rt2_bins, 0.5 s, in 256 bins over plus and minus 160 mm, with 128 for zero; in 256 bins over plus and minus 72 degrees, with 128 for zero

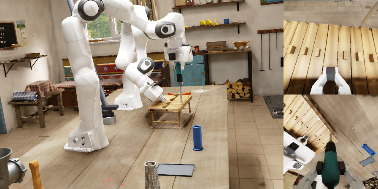R 469 -65 325, 0 0 -100, 71 -70 0, 31. L 354 18 131, 73 -1 -69, -1 -100 1, 0. Camera 720 -1784 579, -26 94 -22, 97 24 -9

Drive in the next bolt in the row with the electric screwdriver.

0 128 127 121 128 128 128 255 128 128 128 128 128 128 253
